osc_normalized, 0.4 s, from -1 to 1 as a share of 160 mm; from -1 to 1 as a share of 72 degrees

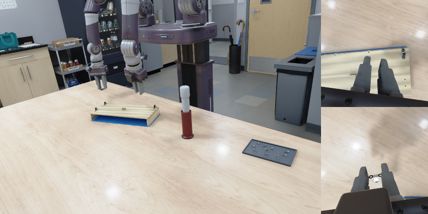R 375 -259 79, -1 0 -100, -61 79 1, 26. L 383 118 129, -24 -23 -94, -16 97 -20, 17. Base. Camera 1014 999 487, -60 -70 -39, -73 68 -10

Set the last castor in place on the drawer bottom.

[0.072, 0.445, 0.132, 0.136, 0.020, 0.261, 0.52, 0.142, -0.232, 0.114, -0.345, -0.110, 0.010, 0.64, 0.000, 0.000, 0.000]
